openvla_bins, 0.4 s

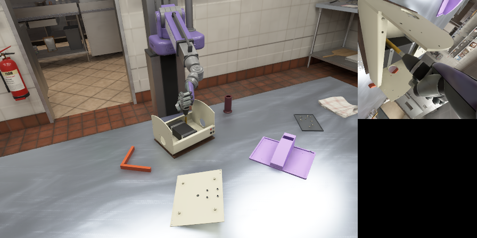R -21 -62 1113, -85 44 -29, 52 62 -58, 0, tips 37 65 102, 19 31 75, 5 29 74, -8 26 68, -19 29 65. Base. Camera 711, -6 -84 -53

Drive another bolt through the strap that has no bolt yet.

129 129 126 128 128 128 0 128 128 128 128 128 128 128 128 128 128 128 128 128 128 128 128 128 128
